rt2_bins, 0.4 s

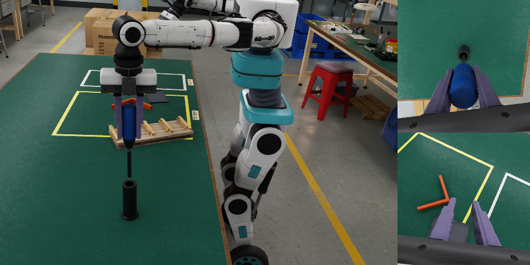R 503 -252 264, 59 27 -76, 42 -91 0, 30. L 456 662 267, 1 -1 -100, -99 -17 0, 35. Base. Camera 314 1519 724, -4 -89 -46, -100 0 7

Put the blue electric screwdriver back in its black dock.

0 128 128 128 128 128 128 196 127 130 112 128 128 128 255 128 128 128
